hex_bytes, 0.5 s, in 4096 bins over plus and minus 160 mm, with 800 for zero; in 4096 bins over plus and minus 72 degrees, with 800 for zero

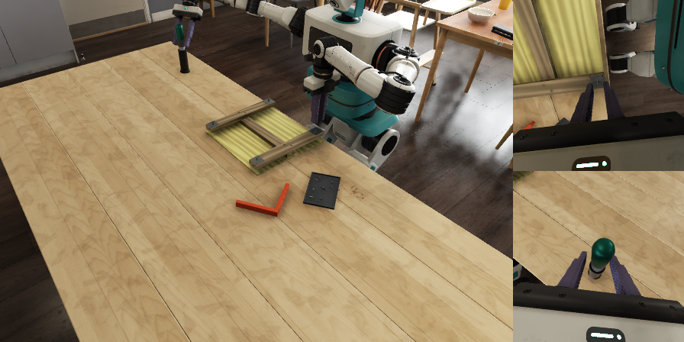R -353 697 1717, -23 79 -57, -92 0 38, 51. L 214 741 1150, 0 100 0, 79 0 62, 22. Base. Camera 839, 0 65 76, 100 1 0

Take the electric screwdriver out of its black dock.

800800800800800800FFF800800800800800800D42800800800
